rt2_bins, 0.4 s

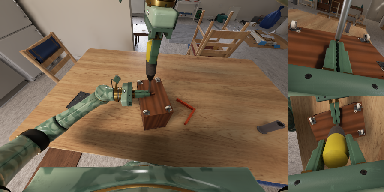R 440 -23 391, -1 9 -100, 99 13 0, 37. L 439 -16 194, 5 -100 -3, -100 -5 0, 2. Base. Head 0 54. Camera 156 0 563, 59 0 -81, 0 -100 0

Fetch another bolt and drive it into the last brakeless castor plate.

0 128 128 124 128 128 128 255 128 128 128 128 128 128 245 128 128 128 128 128
